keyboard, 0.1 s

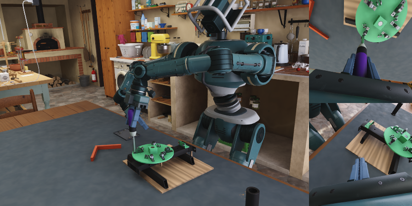R -67 475 1222, 61 67 -43, -23 -36 -90, 2. L -112 363 983, -28 94 -20, 58 0 -82, 29. Base. Camera 584, -1 28 96, 100 5 0

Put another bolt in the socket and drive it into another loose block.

R> d13 f1 s13 e2 l6 x1 L> x29
